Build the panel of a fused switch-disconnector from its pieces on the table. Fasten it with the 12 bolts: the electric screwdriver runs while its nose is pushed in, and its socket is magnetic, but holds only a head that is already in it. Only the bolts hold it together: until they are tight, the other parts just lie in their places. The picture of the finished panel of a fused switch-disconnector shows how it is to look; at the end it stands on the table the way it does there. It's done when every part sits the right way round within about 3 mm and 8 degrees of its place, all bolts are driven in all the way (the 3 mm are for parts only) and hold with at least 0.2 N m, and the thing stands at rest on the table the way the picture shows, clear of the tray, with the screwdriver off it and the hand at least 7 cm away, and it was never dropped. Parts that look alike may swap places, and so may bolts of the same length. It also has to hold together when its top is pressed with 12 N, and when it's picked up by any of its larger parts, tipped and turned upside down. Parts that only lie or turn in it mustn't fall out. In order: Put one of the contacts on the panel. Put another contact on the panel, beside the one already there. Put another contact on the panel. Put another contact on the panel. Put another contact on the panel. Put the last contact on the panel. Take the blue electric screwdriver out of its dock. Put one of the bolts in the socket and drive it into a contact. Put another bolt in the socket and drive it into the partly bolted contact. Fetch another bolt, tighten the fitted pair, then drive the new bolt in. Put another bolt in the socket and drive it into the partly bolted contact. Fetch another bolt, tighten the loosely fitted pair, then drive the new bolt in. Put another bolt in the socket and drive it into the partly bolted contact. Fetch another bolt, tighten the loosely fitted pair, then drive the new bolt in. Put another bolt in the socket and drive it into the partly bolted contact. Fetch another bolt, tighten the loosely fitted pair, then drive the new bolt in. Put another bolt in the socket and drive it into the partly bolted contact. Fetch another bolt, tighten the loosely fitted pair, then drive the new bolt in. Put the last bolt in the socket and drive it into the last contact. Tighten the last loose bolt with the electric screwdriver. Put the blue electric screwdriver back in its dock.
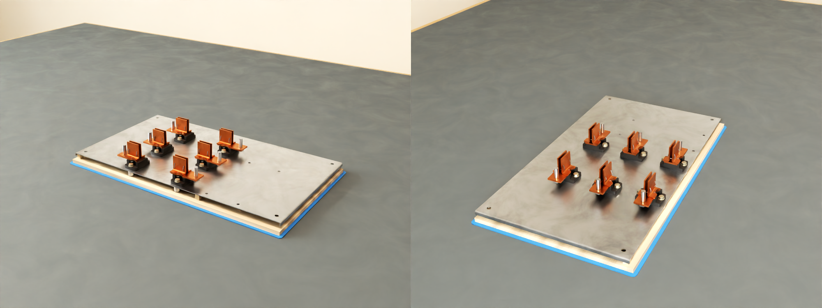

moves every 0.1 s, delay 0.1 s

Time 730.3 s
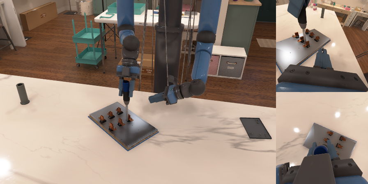C531 R492647480489586450403502523035e489607589 L520665501412542521523500597003e594607558

R500500500
R500499500
R500497500
R500496500
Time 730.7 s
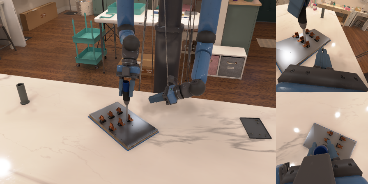C531 R492647480489586450403502523035e489607589 L520665501412542521523500597003e594607558

R500494500
R500493500
R500496500
hold
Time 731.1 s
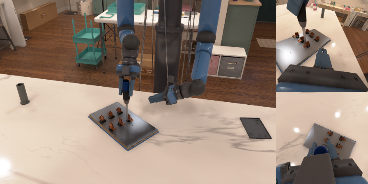C531 R492645480489586450403502524035e490607588 L520665501412542521523500597003e594607558

hold
hold
hold
L500499500
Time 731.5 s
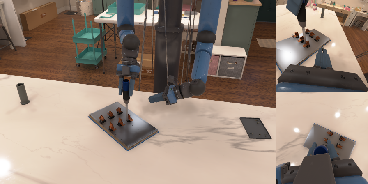C531 R492645480489586450403501524035e490607588 L520665501412542521523500597003e594607558

hold
hold
hold
hold
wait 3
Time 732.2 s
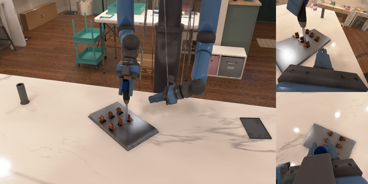C531 R492645480489586450403502524035e490607588 L520665501412542521523500597003e594607558

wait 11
R500497501
R500490500
R501483501
R505480505
R509484509
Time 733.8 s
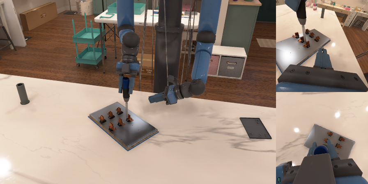C531 R492642480489586450403502524035e490607588 L520665501412542521523500597003e594607558

R511495510
R510506509
R506512505
R502512502
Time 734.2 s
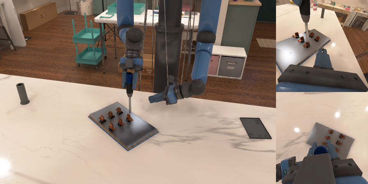C531 R496639484489586450403501524035e489607590 L520665501412542521523500597003e594607558

R500507501
R500502501
hold
hold
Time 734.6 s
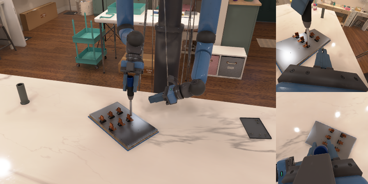C531 R497643484489586450403502524035e489607592 L520665501412542521523500597003e594607558

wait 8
R500499500
hold
hold
hold
R500500500
R500501500
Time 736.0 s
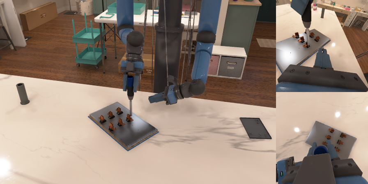C531 R497643484489586450403501524035e489607591 L520665501412542521523500597003e594607558

R500502500
R500503500
R500503501
R500502501
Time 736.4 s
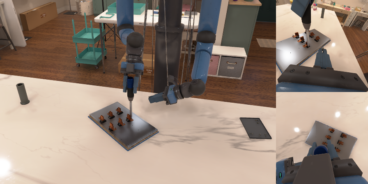C531 R497645484489586450403501524035e489607591 L520665501412542521523500597003e594607558

R500501501
R500501500
hold
R500500501
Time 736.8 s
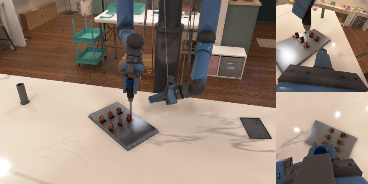C531 R497646484489586450403501524035e489607592 L520665501412542521523500597003e594607558

hold
hold
R500499500
R499499499
